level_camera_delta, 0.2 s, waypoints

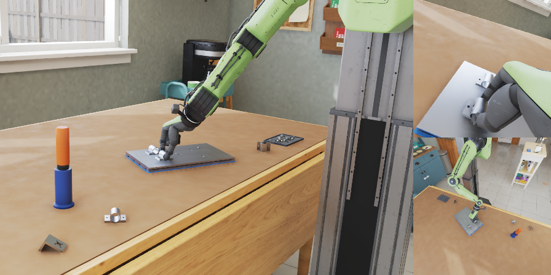R -103 432 1439, -23 97 -7, -48 -5 87, 5, tips 16 32 124, 16 60 126, 7 45 63, -10 43 56. Base. Camera 466, 1 25 97, 100 -5 0

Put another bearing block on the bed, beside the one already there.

R500502499500500500495t500512497i502485495m500500500r500500500 B500500500
